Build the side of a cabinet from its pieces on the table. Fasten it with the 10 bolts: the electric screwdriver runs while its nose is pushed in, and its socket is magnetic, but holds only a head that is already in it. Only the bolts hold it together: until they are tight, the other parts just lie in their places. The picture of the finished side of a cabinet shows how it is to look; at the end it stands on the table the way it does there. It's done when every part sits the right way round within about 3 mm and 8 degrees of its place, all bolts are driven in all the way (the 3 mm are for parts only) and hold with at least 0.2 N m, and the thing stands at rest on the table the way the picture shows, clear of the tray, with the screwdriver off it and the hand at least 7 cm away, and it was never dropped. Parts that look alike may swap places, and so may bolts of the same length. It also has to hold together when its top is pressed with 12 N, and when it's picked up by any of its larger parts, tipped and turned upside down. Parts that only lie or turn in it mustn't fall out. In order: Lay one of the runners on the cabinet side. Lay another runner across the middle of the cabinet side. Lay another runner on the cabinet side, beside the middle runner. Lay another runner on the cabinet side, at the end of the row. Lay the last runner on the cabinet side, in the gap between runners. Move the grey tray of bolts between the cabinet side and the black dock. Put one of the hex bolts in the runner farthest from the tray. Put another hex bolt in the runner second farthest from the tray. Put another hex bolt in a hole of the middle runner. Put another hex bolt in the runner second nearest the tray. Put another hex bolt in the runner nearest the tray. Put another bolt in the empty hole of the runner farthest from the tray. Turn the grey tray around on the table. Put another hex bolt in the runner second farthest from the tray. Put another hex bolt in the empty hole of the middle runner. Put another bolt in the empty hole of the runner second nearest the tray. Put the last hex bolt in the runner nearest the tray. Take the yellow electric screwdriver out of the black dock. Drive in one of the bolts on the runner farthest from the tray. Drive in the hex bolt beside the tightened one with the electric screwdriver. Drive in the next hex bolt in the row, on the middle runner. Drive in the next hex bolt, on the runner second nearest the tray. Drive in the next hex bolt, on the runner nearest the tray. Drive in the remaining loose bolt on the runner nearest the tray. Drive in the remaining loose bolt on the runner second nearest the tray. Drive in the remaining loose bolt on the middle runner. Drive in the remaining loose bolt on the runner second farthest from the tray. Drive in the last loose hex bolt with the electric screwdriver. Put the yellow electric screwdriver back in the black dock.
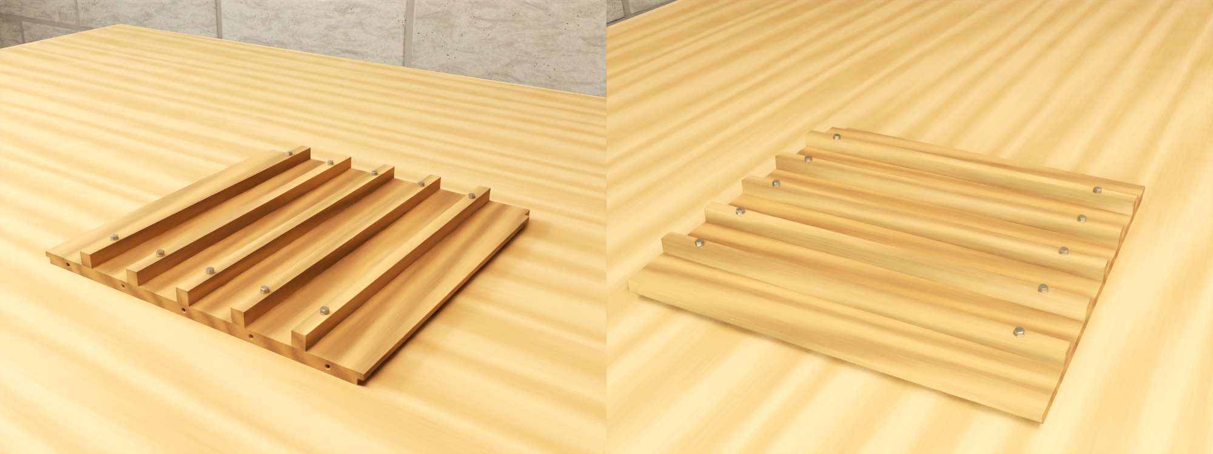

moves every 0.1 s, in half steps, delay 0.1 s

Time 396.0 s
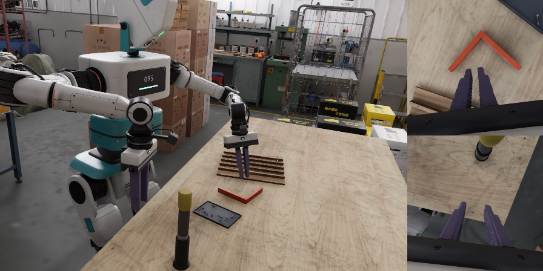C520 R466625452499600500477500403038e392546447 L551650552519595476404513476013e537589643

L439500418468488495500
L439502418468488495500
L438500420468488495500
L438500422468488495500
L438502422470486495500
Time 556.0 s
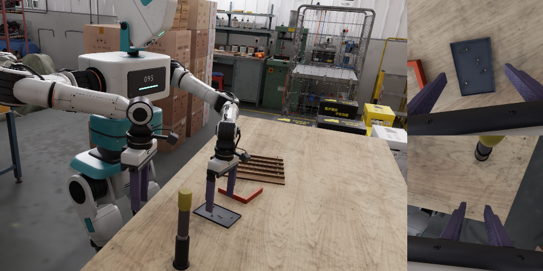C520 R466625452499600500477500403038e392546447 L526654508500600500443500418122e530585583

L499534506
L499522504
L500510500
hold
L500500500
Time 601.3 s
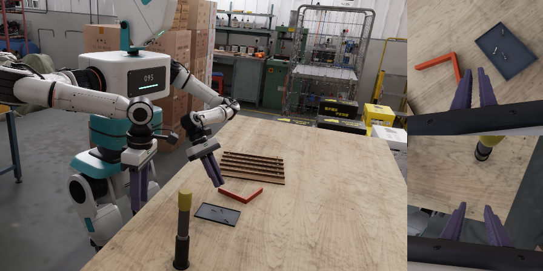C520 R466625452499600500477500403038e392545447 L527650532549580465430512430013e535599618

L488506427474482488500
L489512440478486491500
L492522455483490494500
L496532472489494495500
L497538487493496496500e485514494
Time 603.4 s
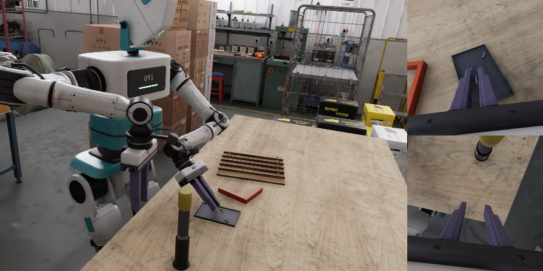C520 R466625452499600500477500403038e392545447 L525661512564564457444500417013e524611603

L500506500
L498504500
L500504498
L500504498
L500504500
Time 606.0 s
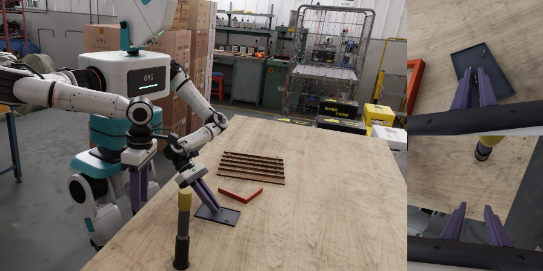C520 R466625452499600500477500403038e392545447 L525663512564564457444500417013e523612603

hold
hold
hold
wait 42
L502500500
L501490502501502502500
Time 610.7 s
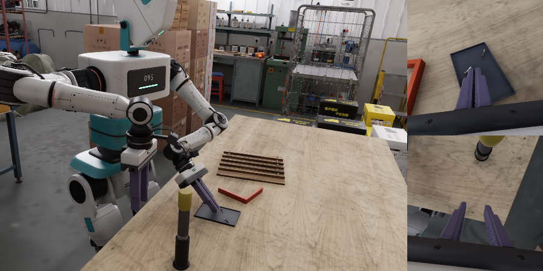C520 R466625452499600500477500403038e392545447 L525663512564564457444500417002e523612603

L503476507503502503500
L502466517507506504500
L503466531513508505500
L508474547519512506500
L507484559524516510500e536464541
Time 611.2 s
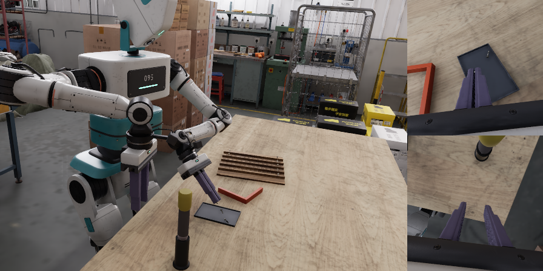C520 R466625452499600500477500403038e392545447 L525656517559570459440504420002e527609606

L511490566526518510500
L513494569528520511500
L512494571530520513500
L510492572530518513500
L508492574528518511500e522456546
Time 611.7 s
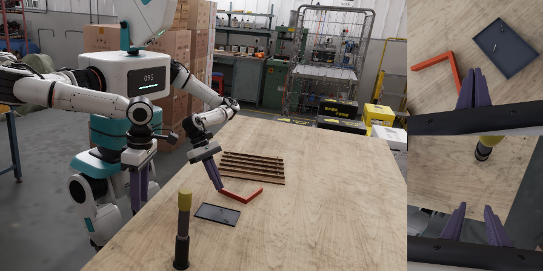C520 R466625452499600500477500403038e392545447 L528653536544584469425515436002e536598620

L510492574528520511500
L512494575530520513500
L512496573530518513500
L512496573530518511500
L510498574530518511500
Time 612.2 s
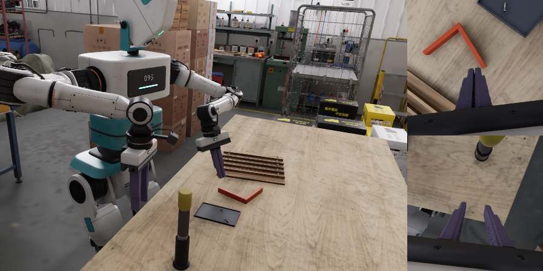C520 R466625452499600500477500403038e392545447 L531651556529595486413521456002e540588633

L510496574528520511500
L512496575528520511500
L512496575528518513500
L512498575530518513500
L510498572530520511500
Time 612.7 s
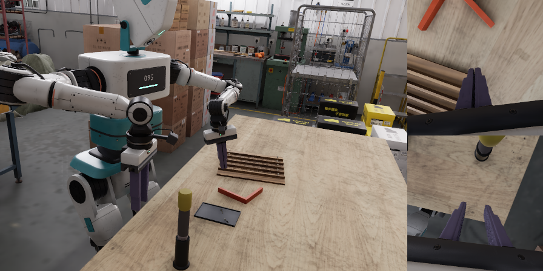C520 R466625452499600500477500403038e392545447 L534650576518598508404519478002e540581643

L512498573528520511500
L512498573528518511500e498482516
L512498573528518511500
L514498571530520511500
L514498573530520511500
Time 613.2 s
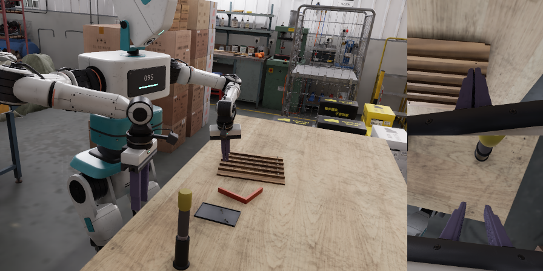C520 R466625452499600500477500403038e392545447 L537650596511594531401511501002e539577649

L513500567526518510500
L511508558523514507500
L509516541515510506500
L506522526511508505500
L505524513
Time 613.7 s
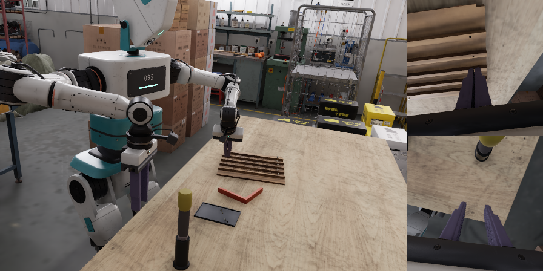C520 R466625452499600500477500403038e392545447 L540652612509587549401501516002e538576652

L501522506
L500514502
hold
hold
hold
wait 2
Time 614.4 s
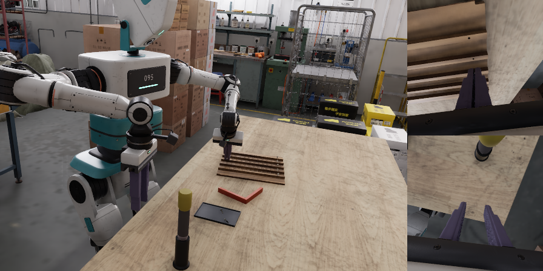C520 R466625452499600500477500403038e392545446 L540656613509586550402500518002e538578652

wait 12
L501504506
L502508517
L503510521
L504512519
L503512513
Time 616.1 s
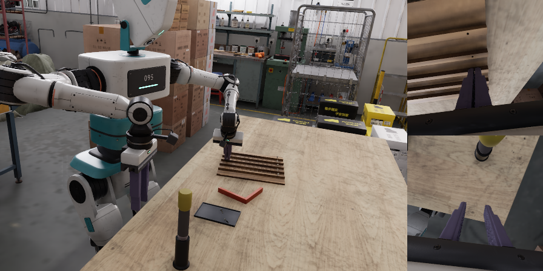C520 R466625452499600500477500403038e392545446 L541657616509586550402500517002e537578654

L501512504
hold
L500502500
hold
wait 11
L500504500
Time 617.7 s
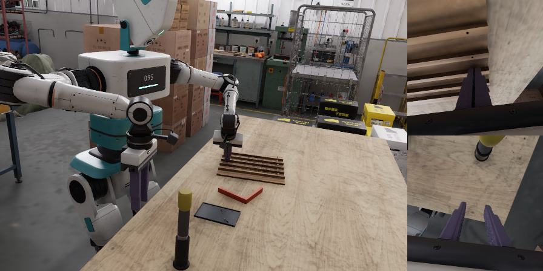C520 R466625452499600500477500403038e392545446 L541659617509586550402500518002e536578655

L500506500
hold
L500502500
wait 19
L500500500500500500515
L500500500500500500511
hold
hold
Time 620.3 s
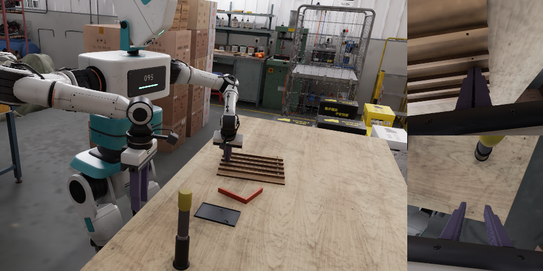C520 R466625452499600500477500403038e392545446 L541660617509586550402500518002e536579655

hold
hold
hold
hold
hold
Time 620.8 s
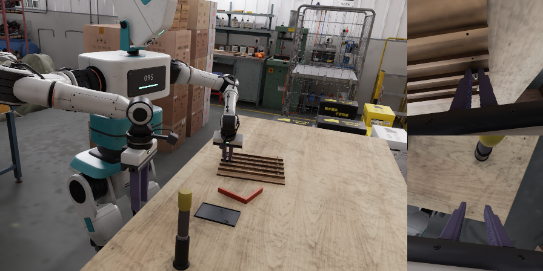C520 R466625452499600500477500403038e392545446 L541660617509586550402500518013e536579655

hold
hold
hold
hold
hold
